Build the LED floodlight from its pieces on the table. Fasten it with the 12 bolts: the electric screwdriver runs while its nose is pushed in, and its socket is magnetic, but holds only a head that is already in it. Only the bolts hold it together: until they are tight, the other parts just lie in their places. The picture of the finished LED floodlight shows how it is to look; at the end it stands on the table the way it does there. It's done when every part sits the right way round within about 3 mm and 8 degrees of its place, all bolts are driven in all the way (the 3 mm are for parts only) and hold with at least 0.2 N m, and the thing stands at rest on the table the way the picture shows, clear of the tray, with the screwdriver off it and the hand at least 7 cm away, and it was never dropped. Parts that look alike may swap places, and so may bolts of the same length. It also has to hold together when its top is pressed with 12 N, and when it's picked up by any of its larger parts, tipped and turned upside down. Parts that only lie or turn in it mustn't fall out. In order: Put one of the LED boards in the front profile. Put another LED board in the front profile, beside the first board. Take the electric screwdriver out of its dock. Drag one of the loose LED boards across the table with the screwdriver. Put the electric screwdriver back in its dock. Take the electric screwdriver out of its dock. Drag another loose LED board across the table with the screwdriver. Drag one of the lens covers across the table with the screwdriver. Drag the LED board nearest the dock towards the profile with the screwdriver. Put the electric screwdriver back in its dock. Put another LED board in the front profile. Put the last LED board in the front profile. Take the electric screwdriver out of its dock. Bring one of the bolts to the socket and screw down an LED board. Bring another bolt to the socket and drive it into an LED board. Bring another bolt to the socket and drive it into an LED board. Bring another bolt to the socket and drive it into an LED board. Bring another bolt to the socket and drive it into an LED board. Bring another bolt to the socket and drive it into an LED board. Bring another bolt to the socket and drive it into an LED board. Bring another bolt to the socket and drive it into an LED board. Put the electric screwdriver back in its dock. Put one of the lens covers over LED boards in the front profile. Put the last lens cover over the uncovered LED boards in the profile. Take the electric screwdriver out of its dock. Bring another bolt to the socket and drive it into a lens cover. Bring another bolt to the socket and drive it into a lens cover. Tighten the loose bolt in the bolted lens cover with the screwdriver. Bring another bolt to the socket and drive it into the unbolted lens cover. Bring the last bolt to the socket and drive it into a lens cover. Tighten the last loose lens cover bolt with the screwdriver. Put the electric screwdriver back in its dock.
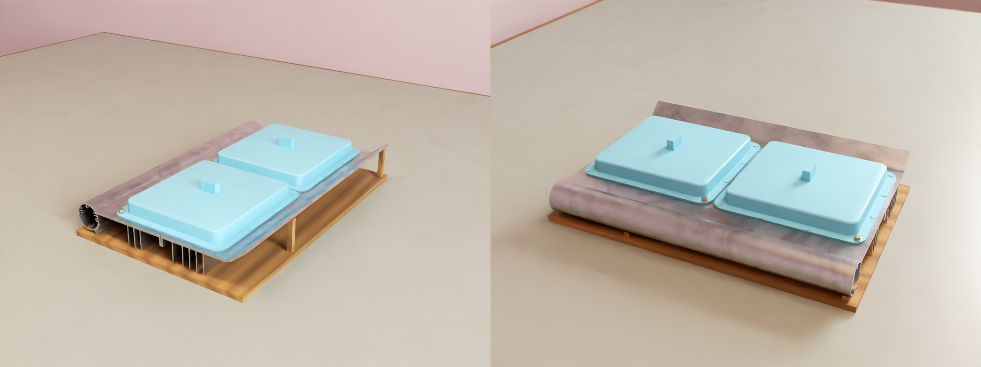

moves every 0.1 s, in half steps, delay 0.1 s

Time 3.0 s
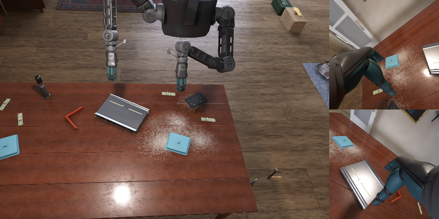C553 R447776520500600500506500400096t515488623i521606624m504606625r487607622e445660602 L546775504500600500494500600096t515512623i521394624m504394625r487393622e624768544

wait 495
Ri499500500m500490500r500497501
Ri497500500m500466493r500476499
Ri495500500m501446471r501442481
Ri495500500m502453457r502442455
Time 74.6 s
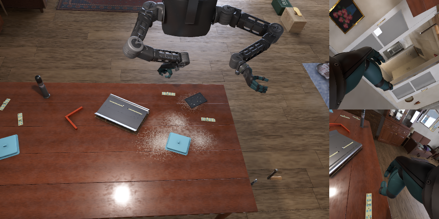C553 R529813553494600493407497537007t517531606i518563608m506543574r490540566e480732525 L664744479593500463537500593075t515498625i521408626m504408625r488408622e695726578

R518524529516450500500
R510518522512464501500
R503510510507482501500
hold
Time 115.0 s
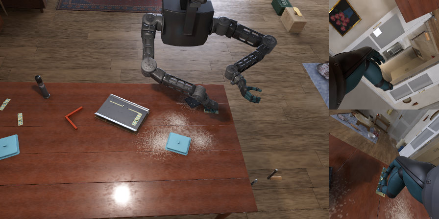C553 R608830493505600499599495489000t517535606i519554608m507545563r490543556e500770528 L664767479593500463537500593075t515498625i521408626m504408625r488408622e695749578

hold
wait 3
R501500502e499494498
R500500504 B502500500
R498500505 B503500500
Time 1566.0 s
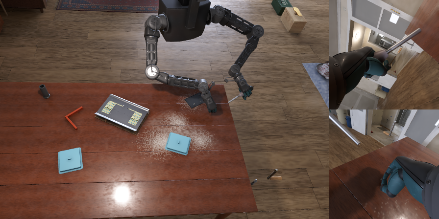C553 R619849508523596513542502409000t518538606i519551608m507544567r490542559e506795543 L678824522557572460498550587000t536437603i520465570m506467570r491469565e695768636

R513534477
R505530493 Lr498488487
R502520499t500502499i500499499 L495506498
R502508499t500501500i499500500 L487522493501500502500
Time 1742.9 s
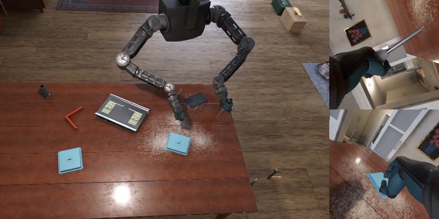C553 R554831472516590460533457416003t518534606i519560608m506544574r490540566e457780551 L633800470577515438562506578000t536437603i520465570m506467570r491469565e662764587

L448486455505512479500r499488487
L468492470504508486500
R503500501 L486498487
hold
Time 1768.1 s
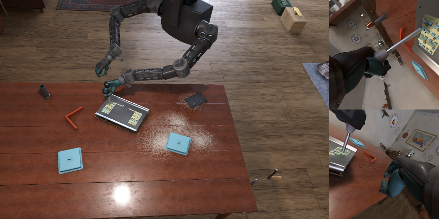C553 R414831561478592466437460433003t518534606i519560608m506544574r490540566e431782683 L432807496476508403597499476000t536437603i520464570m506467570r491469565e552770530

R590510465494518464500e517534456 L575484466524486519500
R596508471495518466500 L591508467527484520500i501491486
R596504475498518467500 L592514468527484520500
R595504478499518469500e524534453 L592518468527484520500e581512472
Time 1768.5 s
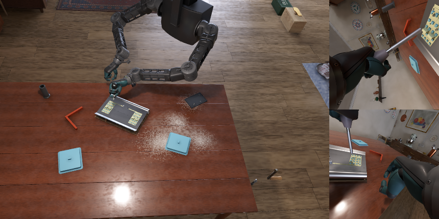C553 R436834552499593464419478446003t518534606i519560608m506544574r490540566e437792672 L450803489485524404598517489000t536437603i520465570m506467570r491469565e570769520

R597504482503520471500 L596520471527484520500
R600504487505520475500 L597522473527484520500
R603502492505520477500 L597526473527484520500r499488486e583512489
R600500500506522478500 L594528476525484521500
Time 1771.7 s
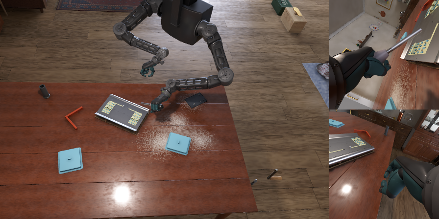C553 R497831566500596472400500500003t518534606i519560608m506544574r490540566e445777624 L514825477494572431574550545000t536437603i520465570m505467570r491469565e623773520

Lr499488487 B500500536
B500500544
B500500552
B500500559
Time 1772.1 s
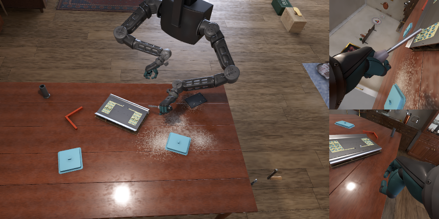C553 R505831561502596472400500490003t518534606i519560608m506544574r490540566e448777612 L531824473501572431569550553000t536437603i520465570m505467570r491469565e635773527

Lr500488486 B500500565
B500500571
B500500575
B500500578
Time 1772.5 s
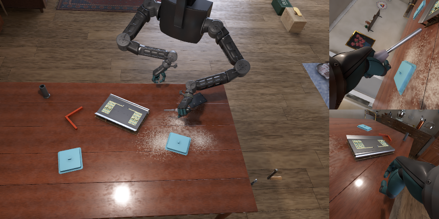C553 R521831552508596473404500471003t518534606i519560608m506544574r490540566e455777592 L564824471514572432557550565000t536437603i520465570m505467570r491469565e655773544

B500500580
B500500582
B500500582
Lr499488487 B500500581
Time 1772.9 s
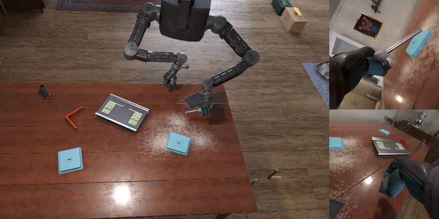C553 R546831545514596477415500447003t518534606i519560608m506544574r490540566e474777563 L609824479532572438538550578000t536437603i520465570m505467570r491469565e679773578

B500500579
B500500576
B500500572
B500500567
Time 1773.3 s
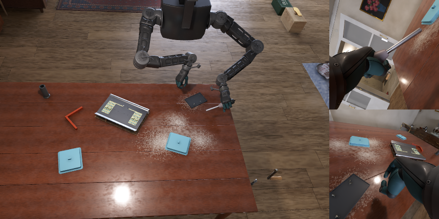C553 R566831545519596480428500430003t518534606i519560608m506544574r490540566e489777550 L641824493544572446521550584000t536437603i520465570m505467570r491469565e688773600

B500500561
B500500554
B500500547
Lr498488487 B500500539
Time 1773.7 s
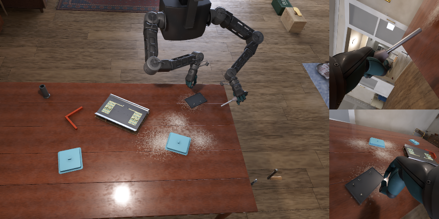C553 R583831548522596484442500418003t518534606i519560608m506544574r490540566e507777539 L667825511553572455505550587000t536437603i520465570m505467570r491469565e693773625

B500500530
B500500520
B500500511
hold
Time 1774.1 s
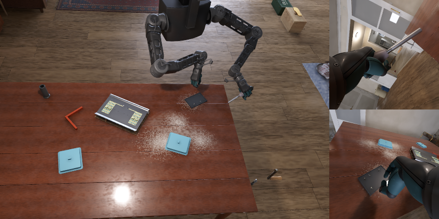C553 R592831551524596486450500413003t518534606i519560608m506544574r490540566e517777534 L679825522557572461497550587000t536437603i520465570m505467570r491469565e694773638

hold
hold
Lr499488486
hold
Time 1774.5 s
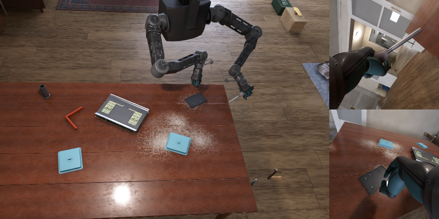C553 R592831551524596486451500413003t518534606i519560608m506544574r490540566e517777534 L679825523557572461496550587000t536437603i520465570m505467570r491469565e694773639

hold
hold
hold
hold
Lr500488486
L500500500500500500500
hold
hold
hold
hold
hold
Lm500486491
Lr499488487
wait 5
R500490500e504486495
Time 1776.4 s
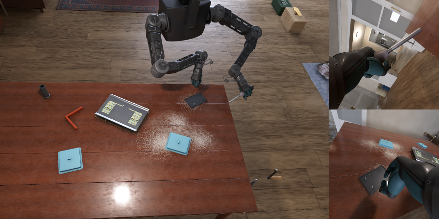C553 R592831552524596486451500413003t518534606i519560608m506544574r490540566e517777534 L679825523558572461496550587000t536437603i520465570m506467570r491469565e694773639

R502474499e508468489 Lr498488486
R505492497
R510532497501500497500e505502502
R507570501
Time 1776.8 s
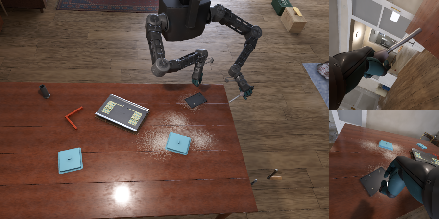C553 R593830551524596486451500413003t518534606i519560608m506544574r490540566e519774533 L679825523558572461496550586000t536437603i520465570m506467570r491469565e694773639

R499586503500500500500
R495580503e502530512
R494562501
R497536499
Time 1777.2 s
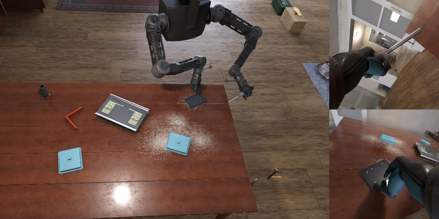C553 R593845552525596486451500413003t518534606i519560608m506544574r490540566e519779536 L679825523558572461496550587000t536437603i520465570m506467570r491469565e694773639

R497514499 Lr499488487
hold
hold
hold
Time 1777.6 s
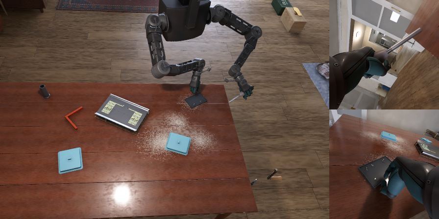C553 R593849552525596486451500413003t518534606i519560608m506544574r490540566e519781536 L679825523558572461496550587000t536437603i520465570m506467570r491469565e694773639

hold
hold
hold
hold
hold
hold
Lr500488486
hold
hold
hold
hold
hold
hold
Lm500485492r499488487
hold
hold
hold
hold
hold
Lm499486491
hold
Lr498488486
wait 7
Lr499488487
hold
Lm500486491
hold
hold
hold
Lr500488486
hold
hold
hold
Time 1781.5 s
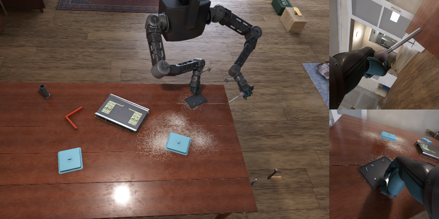C553 R593849552525596486451500413003t518534606i519560608m506544574r490540566e519781536 L679825523558572461496550587000t536437603i520465570m505467570r491469565e694773639

R505504497
R517510489501500502500
R526514481
R525516484 Lr499488486
R518518490
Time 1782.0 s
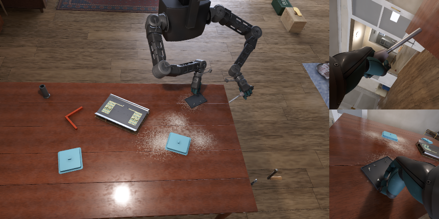C553 R596851549524596487451500413003t518534606i519560608m506544574r490540566e521781537 L679825523558572461496550587000t536437603i520465570m505467570r491469565e694773639

R507520496
R501518497498500501500e506502503
hold
hold
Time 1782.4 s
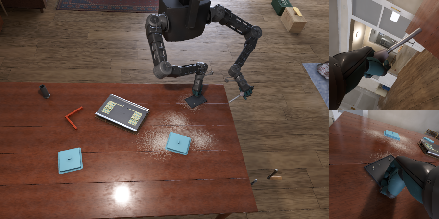C553 R598855548524596487451500413003t518534606i519560608m506544574r490540566e523783538 L679825523558572461496550587000t536437603i520465570m505467570r491469565e694773639

hold
Rt500499501
Lr498488486
hold
Rt500503501i500497500
Rt500504501i500495500
hold
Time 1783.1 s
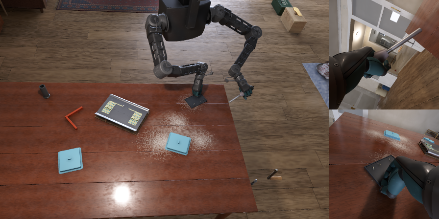C553 R598855548524596487451500413000t518536606i519558608m506544574r490540566e523782538 L679825523558572461496550587000t536437603i520465570m505467570r491469565e694773639

R500504500t500502500i501495500
Ri501495500
Rt499502500 Lr499488486
Rt500503501
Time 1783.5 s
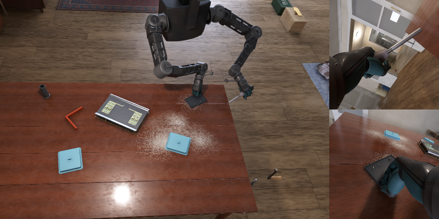C553 R598855548524596486451500413000t518539606i519552608m506544574r490540566e523782538 L679825523558572461496550587000t536437603i520465570m505467570r491469565e694773639

Rt500499500
Rt500501499i500497498m500500498r500501498
Rm500500497r500500497 Lm500486491
Rt500503499i500497498m500500497
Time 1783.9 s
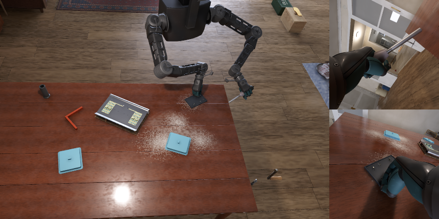C553 R598855548524596486451499413000t518539606i519551608m506544572r490540565e523782538 L679825523558572461496550587000t536437603i520465570m505467570r491469565e694773639

R498500501m500500497r500500497
R498494501m500500497r500500497 Lr500488486
R500486500m500500497r500500497 L500498500
R502480499m500500497r500501498
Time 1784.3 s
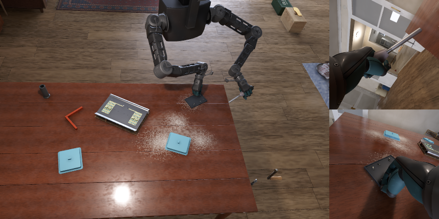C553 R598854548523596486451500413000t518539606i519552608m506544569r490540561e523782538 L679825523558572461496550587000t536437603i520465570m506467570r491469565e694773639

R500480500r500501498
R500482500r500501499
R500488500r500501499
hold
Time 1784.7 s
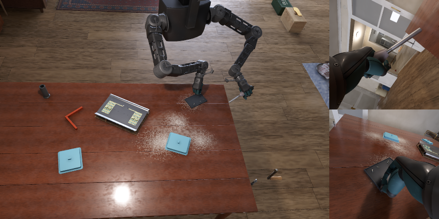C553 R598850548523596486451500413000t518539606i519552608m506544567r490542559e522781537 L679825523558572461496550587000t536437603i520465570m506467570r491469565e694773639

Lr499488487
hold
hold
hold
hold
hold
hold
Lr498488486
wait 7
Lr499488487
hold
hold
hold
R503496496502498499500
R513484491505492502500
R528476476511482503500e499468485
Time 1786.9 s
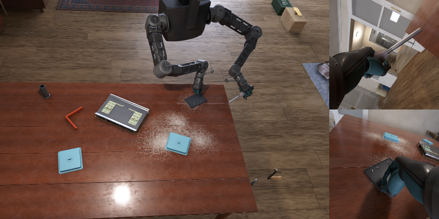C553 R598849548524596488452500412000t518539606i519552608m506544567r490542559e522780536 L679825523558572461496550587000t536437603i520465570m506467570r491469565e694773639

R549482453518464504500
R563490432522448502500
R566494416517440498500e480458479
R561498408511438494500
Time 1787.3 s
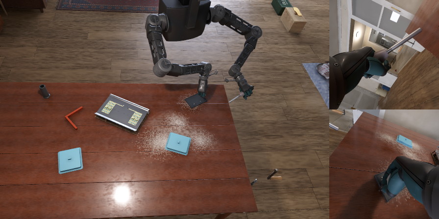C553 R609846538522597507480511403000t518539606i519552608m506544567r490542559e520771532 L679825523558572461496550587000t536437603i520465570m506467570r491469565e694773639

R554500402501440490500e483472489 Lr500488486
R546502400493442488500
R532506396484446488500
R518516404483454489500
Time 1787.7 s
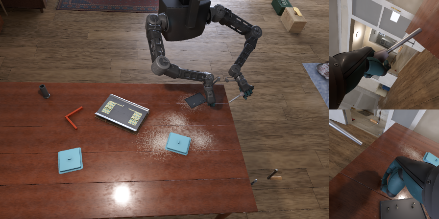C553 R620846517522596516523511403000t518539606i519552608m506544567r490542559e517767531 L679825523558572461496550587000t536437603i520465570m506467570r491469565e694772639

R510530431486468491500e498508501
R505540459490482494500
R503536485494492497500
R501526497t500502499i500498499 Lm499486491r499488487
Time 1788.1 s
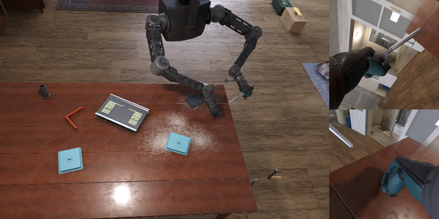C553 R622853504524596512543500410000t518539606i519552608m506544567r490542559e517769531 L679825523558572461496550587000t536437603i520465570m506467570r491469565e694773639

R500514500t500501500i500499500
Rt500498500i500502500
Rt500496500i500504500
Rt500494500i499508500m500500501r500500501
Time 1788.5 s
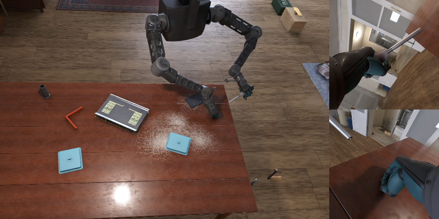C553 R622855504524596512544500410000t518539606i519552608m506544567r490542559e518771532 L679825523558572461496550587000t536437603i520465570m505467570r491469565e694773639

Rt500497500m500500502r500499504
Rm500500502r500499505
Rm500500502r500499505
Rm500500502 L496502497r498488486
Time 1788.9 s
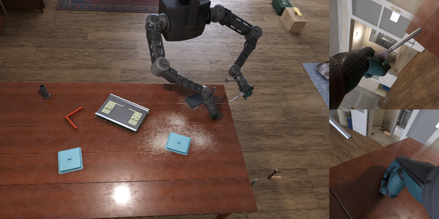C553 R622855504524596511543500410003t518534606i518560608m506544569r490541563e517771532 L679825523558572461496550587000t536437603i520465570m505467570r491469565e694773639

Rm500500502 L485516494
R500500500499500503500m500500502r500500501 L472534490499500503500
R495500498497500506500m500500502 L459554483
R492500498493500513500m500500502 L450566479m500486491
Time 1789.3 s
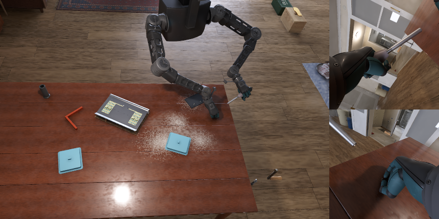C553 R622855504524596511543500410003t517534606i518560608m506544571r490541565e518771532 L676828522557572461496550586000t536437603i520465570m505467570r491469565e692775637

R489500497491500521500m500500502 L452566478
R490500499489500526500m500500502e532480501 L459556483e472530465
R495500498487500527500 L473540487r499488487
R496498497487500523500t500504500i501495500 L483524489
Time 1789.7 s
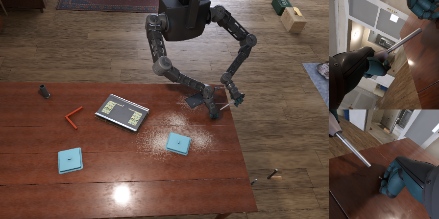C553 R619855503510599505543500410003t518534606i518560608m507543573r490541566e522768532 L666842518557572461496550586000t536437603i520465570m505467570r491469565e686784629

R497500499493500513500 L485520492
Ri500495500 L485516494
Rt500502500i500495499 L491512496
R500502500 L496508497r500488486
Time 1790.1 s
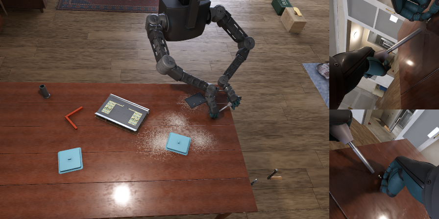C553 R618855503500600500543500410000t518538606i519555608m507543574r490541566e526767533 L663848515557572461496550586000t536437603i520465570m505467570r491469565e682788625

R501504502t500502500i500497500
R500504500t500500499i500498499
Rt500502499i500497499m500500497r500500497
hold
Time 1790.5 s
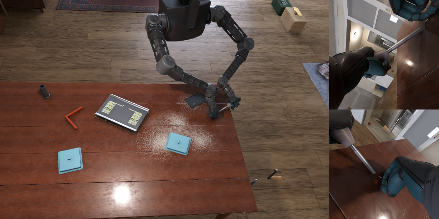C553 R618856503500600500543500410000t518539606i519551607m507543573r490541565e526767533 L662848515557572460496551586000t536437603i520465570m505467570r491469565e682788625

Rm500500497r500500497
Ri500497499m500500497r500500497
Rm500500497 Lm500486491
Rm500500497r500501498
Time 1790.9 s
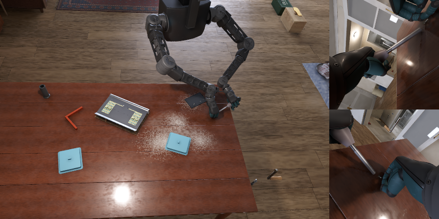C553 R618856503500600500543500410000t517539606i519550607m507544569r490541561e526767533 L662848515557572460496551586000t536437603i520465570m505467570r491469565e682788625

Rt500502499m500501498r500501498
Lr499488487
hold
Rm500500499
hold
hold
hold
Lr498488486
hold
hold
hold
Li502491487
hold
hold
hold
Lr499488487
Li501491487
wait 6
Lr500488486
hold
hold
hold
hold
hold
Rt501504498i501496498m500500501
R501502497t502511494i502490494 L494500501502496499500r499488486
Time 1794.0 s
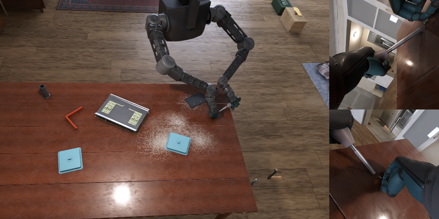C553 R618856503500600500543500410000t517539606i519550607m507544566r490542559e526767533 L662848515557572460496551586000t536437603i520465570m506467570r491469565e682788625

R502500495t503518488i504484488m499500500 L488498502503494501500
R503498496t503521486i504482486m500500498r500501498 L487500500
R504498498m500500497 L492500498499498498500
R505500502r500501498 L495500496
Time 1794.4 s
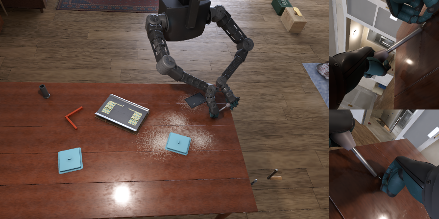C553 R619856502500600500543500410000t517540606i520550607m507544565r490543557e526767533 L660848515557573462493550586000t536437603i520465570m506467570r491469565e680789624

R505502502t503521485m500501498 L496502497
R503502501t503520486i504483486 L496502497r498488487
R500504500
Li501491486
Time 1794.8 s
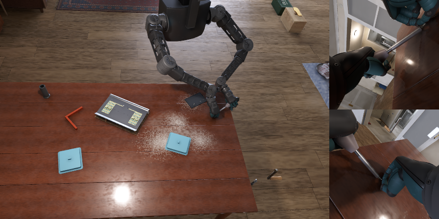C553 R620856502500600500543500410000t517540606i520550607m507545563r490543556e527767533 L660849515557573462493551586000t536437603i520465570m506467570r491469565e680790624

Rt503521486
hold
Rt503520486
hold
hold
Lr499488486
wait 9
Lr500488486
hold
hold
hold
hold
hold
Lr499488487
hold
hold
hold
hold
hold
hold
Lr498488486
hold
hold
L497502499
Lm499485491
L497502499
L497500499
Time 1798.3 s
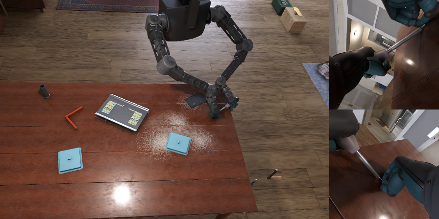C553 R620856502500600500543500410000t517540606i520550607m507545563r490543556e527767533 L659849515557573462493551586000t536437603i520465570m505467570r491469565e680790623

L495500498
L494500497
L496500497r499488487
L497500499
